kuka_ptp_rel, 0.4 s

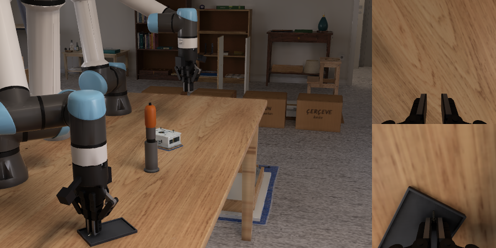R joints -47 14 128 141 90 56, 463 -650 28, -1 1 -100, -98 22 1, 6. L joints 4 -7 124 116 90 64, 446 260 171, 1 1 -100, 87 -50 0, 18. Camera 910 -1527 524, -25 93 -27, 97 26 0

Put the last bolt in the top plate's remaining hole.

R: PTP_REL {A1 1.76, A2 -2.21, A3 -1.44, A4 -5.03, A5 -0.10, A6 0.34}
R: GRIP(3.8)
